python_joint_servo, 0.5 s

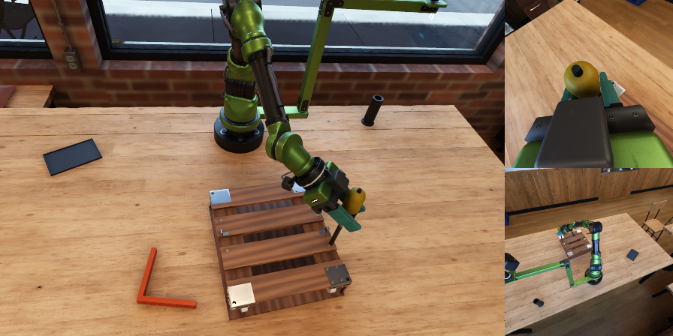R joints 19 22 29 107 55 41 -115, 484 190 212, 41 71 -57, 86 -50 0, 40. Camera 837 -120 778, -66 14 -74, 12 99 8
arm.servo_j([0.334, 0.378, 0.508, 1.873, 0.963, 0.719, -2.015])
arm.gripper.move(0.040)

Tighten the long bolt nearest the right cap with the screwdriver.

arm.servo_j([0.339, 0.392, 0.513, 1.880, 0.981, 0.706, -2.038])
arm.gripper.move(0.024)
